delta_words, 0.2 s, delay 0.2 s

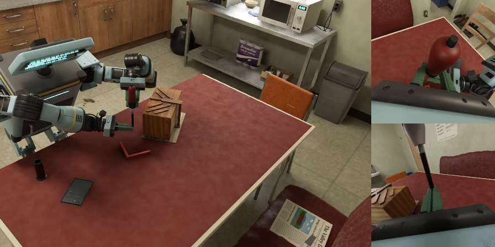R -184 948 1232, 99 11 8, 8 0 -100, 2. L -175 812 1233, 6 69 -72, -100 0 -8, 33. Base. Camera 1174, 5 59 81, 100 -8 0

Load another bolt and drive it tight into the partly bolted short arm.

R right 1 up 3 tipaway 0 close 2 L left 1 down 2 near 1 tipaway 0 close 10
